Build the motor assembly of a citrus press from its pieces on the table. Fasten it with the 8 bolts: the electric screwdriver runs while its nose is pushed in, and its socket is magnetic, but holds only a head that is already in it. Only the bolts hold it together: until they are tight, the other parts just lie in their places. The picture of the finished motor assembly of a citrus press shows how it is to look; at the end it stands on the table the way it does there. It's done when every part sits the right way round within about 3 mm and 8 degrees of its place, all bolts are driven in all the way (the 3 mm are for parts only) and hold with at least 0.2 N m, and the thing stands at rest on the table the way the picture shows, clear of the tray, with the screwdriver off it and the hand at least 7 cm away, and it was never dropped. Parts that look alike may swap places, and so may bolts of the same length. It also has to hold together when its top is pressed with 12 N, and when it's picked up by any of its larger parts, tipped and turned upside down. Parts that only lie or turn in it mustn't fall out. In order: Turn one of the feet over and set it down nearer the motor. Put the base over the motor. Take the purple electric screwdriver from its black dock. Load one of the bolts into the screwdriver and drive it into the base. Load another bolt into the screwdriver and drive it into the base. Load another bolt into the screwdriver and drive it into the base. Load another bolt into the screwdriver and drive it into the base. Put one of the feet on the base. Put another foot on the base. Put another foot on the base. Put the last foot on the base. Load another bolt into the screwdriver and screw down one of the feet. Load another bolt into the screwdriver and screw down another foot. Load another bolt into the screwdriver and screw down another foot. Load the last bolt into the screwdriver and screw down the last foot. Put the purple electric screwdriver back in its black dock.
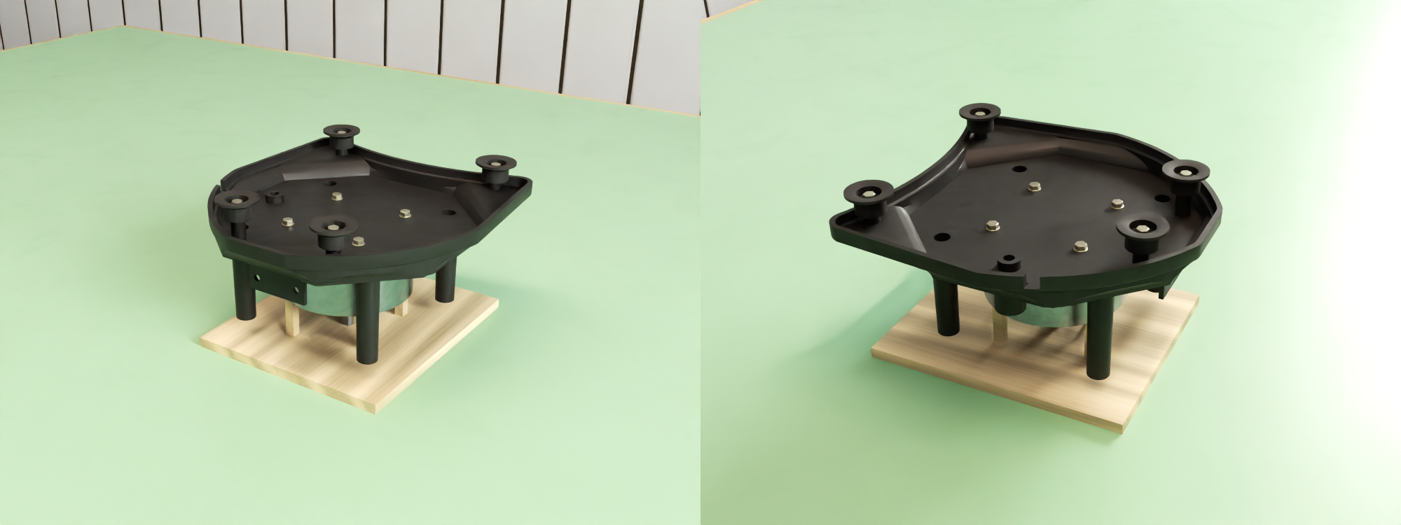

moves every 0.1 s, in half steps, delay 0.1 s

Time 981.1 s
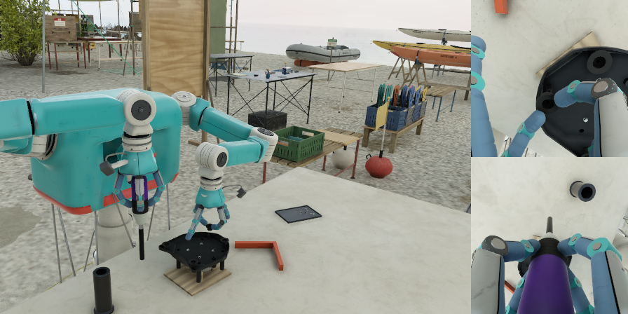C519 R451596453502600499474501597028t500478620i520500619m500519619r479500620e385547421 L487640509499600500579501438018t500516611i582500618m500484611r415500617e525594570

Ri466499475m496469478r536499473
Ri466499475m496469478r536499473 Lt500497498
Ri466499475m496469478r536499473
Ri466499474m496469478r536499473
Ri466499474m496469478r536499473
Ri466499475m496469478r536499473
Ri466499475m496469478r536499473
Ri466499475m496469478r536499473
Ri466499475m496469478r536499473
Ri466499475m496469478r536499473
Ri466499475m496469478r536499473 Lm500503499
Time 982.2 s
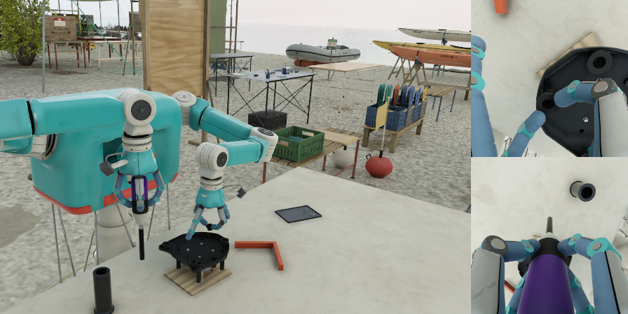C519 R451596453502600499474501597028t500478620i520500619m500519619r479500620e385547421 L487640509499600500579501438018t500516611i582500618m500484611r415500617e525594570

Ri466499474m496469478r536499473
Ri466499474m496469478r536499473 Lm500504498
Ri466499475m496469478r536499473
Ri466499475m496469478r536499473
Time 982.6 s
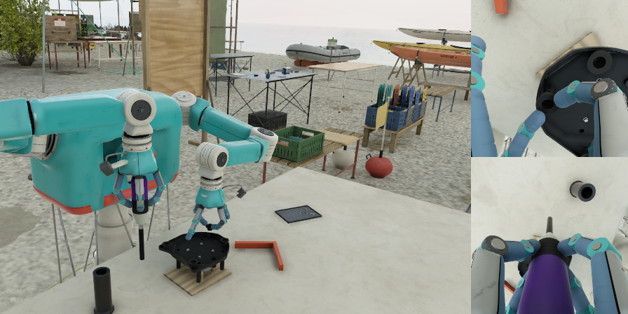C519 R451596453502600499474501597028t500478620i520500619m500519619r479500620e385547421 L487640509499600500579501438018t500516611i582500618m500484611r415500617e525594570

Ri466499475m496469478r536499473
Ri466499475m496469478r536499473
Ri466499474m496469478r536499473
Ri466499474m496469478r536499473
Ri466499475m496469478r536499473
Ri466499475m496469478r536499473
Ri466499475m496469478r536499473
Ri466499474m496469478r536499473
Ri466499474m496469478r536499473
Ri466499475m496469478r536499473 L498498501
Ri466499475m496469478r536499473 L497502499
Ri466499475m496469478r536499473 L497508499
